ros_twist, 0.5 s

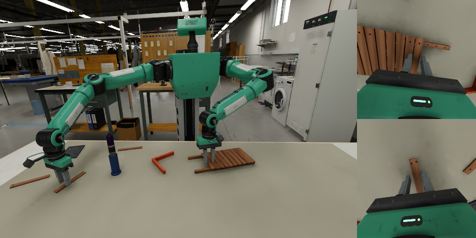R 546 -743 24, 0 1 -100, -58 -82 0, 32. L 576 -84 35, 7 0 -100, -1 -100 0, 24. Base. Camera 1267 -374 515, -92 19 -33, 22 98 -4

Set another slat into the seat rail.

right_twist: {linear: {x: 0.002, y: -0.001, z: -0.020}, angular: {x: 0.00, y: 0.00, z: 0.00}}
right_gripper: {position: 0.032}
left_twist: {linear: {x: -0.001, y: 0.001, z: -0.001}, angular: {x: 0.00, y: 0.00, z: 0.00}}
left_gripper: {position: 0.024}
cmd_vel: {linear: {x: 0.000, y: 0.000}, angular: {z: 0.000}}
